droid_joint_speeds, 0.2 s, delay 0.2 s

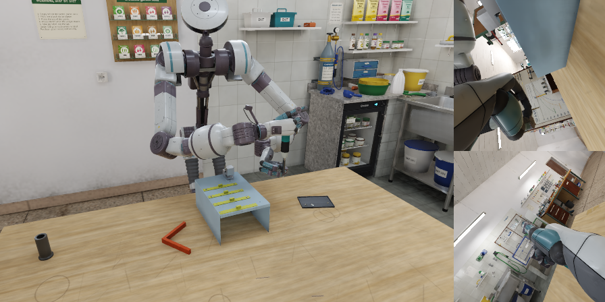R joints 56 13 -40 87 108 -47 26, 674 215 401, -54 84 2, 84 54 3, 0, tips 84 118 98, 32 50 84, 7 50 84. L joints 40 42 -57 112 -48 -44 12, 722 145 181, 90 42 -12, -43 89 -15, 0, tips 25 -50 133, 28 -64 134, 9 -55 81. Torso joints 530. Base. Camera 1755 -470 752, -88 30 -37, 33 94 -1

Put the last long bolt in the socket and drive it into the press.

[0.00, 0.00, 0.00, 0.00, 0.00, 0.00, 0.00, 1.00, 0.000, 0.000, 0.000, 0.000, 0.000, 0.000, 0.000, 0.000, 0.000, -0.03, -0.03, 0.01, -0.06, -0.08, 0.04, 0.06, 1.00, 0.003, 0.008, 0.004, 0.000, 0.000, 0.000, 0.000, 0.000, 0.006, 0.000, 0.000, 0.000, 0.00]
